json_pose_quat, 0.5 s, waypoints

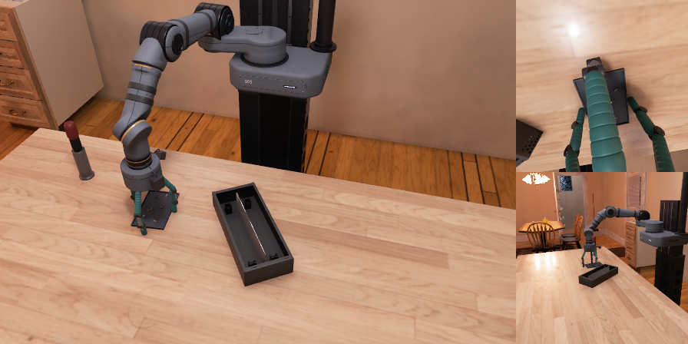R 549 -202 5, 0 0 -100, 59 -81 0, 112. Base. Camera 1294 323 886, -74 -21 -64, -27 96 -1
{"arm": {"position": [0.549, -0.202, 0.005], "rotation": [0.001, 0.950, 0.311, -0.001], "gripper": 0.112}, "base": [0.000, 0.000, 0.000]}

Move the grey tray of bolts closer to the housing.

{"arm": {"position": [0.550, -0.202, 0.026], "rotation": [0.002, 0.954, 0.300, 0.000], "gripper": 0.100}}
